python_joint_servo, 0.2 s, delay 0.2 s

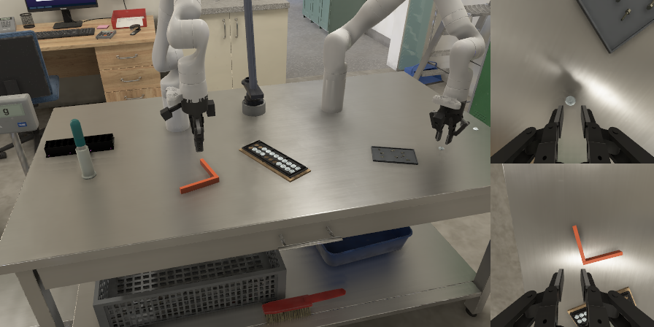R joints 23 29 26 96 -14 59 -82, 519 -287 181, 0 0 -100, -100 0 0, 26. L joints -42 43 -16 98 17 41 78, 468 581 50, 0 0 -100, -87 -50 0, 27. Camera 1579 -364 778, -82 17 -54, 21 98 -2
right.servo_j([0.398, 0.501, 0.453, 1.671, -0.249, 1.021, -1.436])
right.gripper.move(0.026)
left.servo_j([-0.735, 0.751, -0.280, 1.716, 0.289, 0.714, 1.359])
left.gripper.move(0.027)

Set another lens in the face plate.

left.servo_j([-0.727, 0.790, -0.261, 1.722, 0.303, 0.664, 1.344])
